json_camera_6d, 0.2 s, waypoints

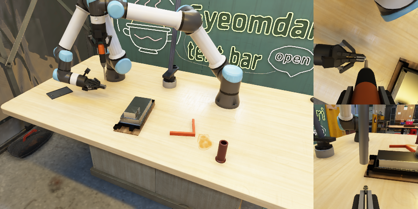R -341 -113 1486, 97 25 6, -9 54 -84, 2. L -314 -313 1356, -1 84 55, 100 -2 4, 35. Camera 811, 0 -84 -54
{"right": {"position": [-0.341, -0.113, 1.486], "rotation": [0.240, -0.805, -0.543, -0.089, 0.539, -0.838], "gripper": 0.002}, "left": {"position": [-0.314, -0.313, 1.356], "rotation": [-0.047, -0.547, 0.836, 0.999, -0.018, 0.045], "gripper": 0.035}}

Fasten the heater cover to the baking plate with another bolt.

{"right": {"position": [-0.354, -0.097, 1.462], "rotation": [0.254, -0.801, -0.542, -0.096, 0.537, -0.838], "gripper": 0.000}, "left": {"position": [-0.331, -0.299, 1.331], "rotation": [-0.047, -0.548, 0.835, 0.999, -0.018, 0.045], "gripper": 0.025}}
